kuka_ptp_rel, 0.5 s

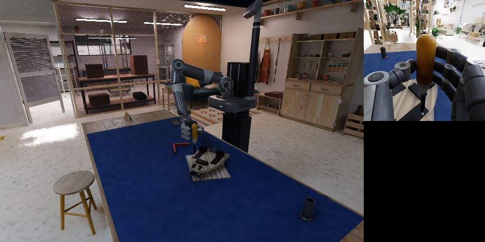R joints 30 65 28 125 72 78 -119, 515 261 224, 31 95 2, 95 -31 -1, 28, tips 0 -25 174, 30 26 178, 0 26 178, -30 26 178. Torso joints 818. Base. Camera 1134 1188 690, -47 -82 -33, -86 50 -2

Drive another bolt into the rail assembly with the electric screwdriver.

PTP_REL {A1 1.33, A2 -1.54, A3 -0.43, A4 -0.28, A5 -2.86, A6 0.78, A7 1.80}
GRIP(13.0)
